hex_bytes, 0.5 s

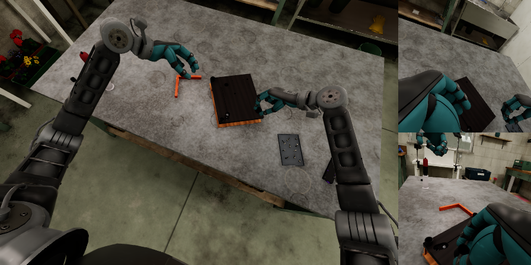R 240 578 321, -45 88 -13, -56 -17 81, 14, tips 16 34 126, 24 63 126, 6 63 125, -10 43 56. L -27 431 381, 69 53 -48, -36 -32 -87, 38, tips 15 -20 125, 24 -73 125, 6 -74 125, -10 -40 66. Base. Camera 738, 0 93 36, 100 0 0

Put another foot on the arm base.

5D77DB8A5A0748B616FE780080080080080080080080080080080080082D76768B90A680BFE9A0800800800800800800800800800800800800800800800
